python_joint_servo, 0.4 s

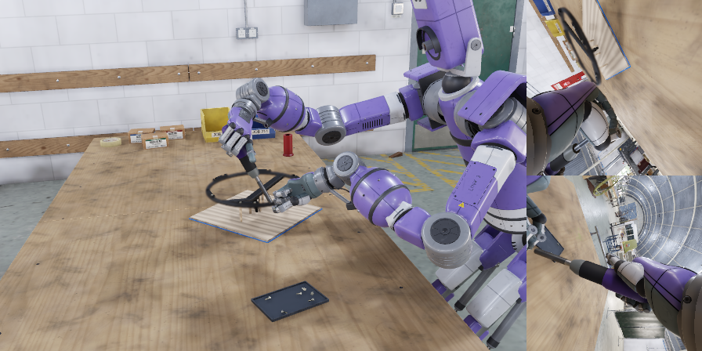R joints 102 10 -36 63 76 -64 -78, 713 31 284, 65 25 -72, -15 97 21, 0, tips 66 96 79, 21 40 86, 5 32 75, -11 26 59. L joints 73 31 -54 117 12 -64 -47, 596 48 143, 90 26 -34, -16 94 30, 0, tips 18 -39 106, 19 -51 108, 7 -45 62, -10 -43 56. Torso joints 361. Base. Camera 765 1236 646, -12 -94 -32, -99 14 -4
right.servo_j([1.788, 0.183, -0.628, 1.097, 1.319, -1.122, -1.354])
right.gripper.move(0.000)
right.move_thumb(0.066, 0.096, 0.079)
right.move_index(0.021, 0.040, 0.086)
right.move_middle(0.005, 0.032, 0.075)
right.move_ring(-0.011, 0.026, 0.059)
left.servo_j([1.267, 0.540, -0.939, 2.047, 0.215, -1.108, -0.828])
left.gripper.move(0.000)
left.move_thumb(0.018, -0.039, 0.106)
left.move_index(0.019, -0.051, 0.108)
left.move_middle(0.007, -0.045, 0.062)
left.move_ring(-0.010, -0.043, 0.056)
torso.move(0.361)
base.move(0.000, 0.000, 0.000)

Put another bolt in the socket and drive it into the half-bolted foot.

right.servo_j([1.792, 0.181, -0.629, 1.093, 1.320, -1.127, -1.350])
right.move_thumb(0.064, 0.096, 0.080)
right.move_index(0.021, 0.039, 0.079)
right.move_middle(0.006, 0.034, 0.066)
right.move_ring(-0.011, 0.030, 0.054)
left.servo_j([1.277, 0.537, -0.936, 2.046, 0.224, -1.116, -0.831])
left.move_thumb(0.020, -0.051, 0.100)
left.move_index(0.022, -0.039, 0.098)
left.move_ring(-0.010, -0.042, 0.056)
